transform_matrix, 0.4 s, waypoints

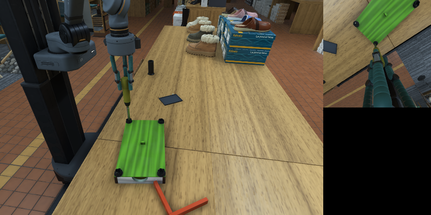R 461 -244 222, 2 -1 -100, 14 -99 2, 34. Base. Camera 708 -931 610, -12 81 -57, 99 15 2
matrix: 0.990 0.140 0.022 0.461 0.141 -0.990 -0.014 -0.244 0.020 0.017 -1.000 0.222; gripper: 0.034
base: 0.000 0.000 0.000

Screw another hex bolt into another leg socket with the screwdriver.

matrix: 0.990 0.141 0.018 0.461 0.141 -0.990 -0.019 -0.244 0.015 0.022 -1.000 0.224; gripper: 0.025
base: 0.000 -0.001 0.000
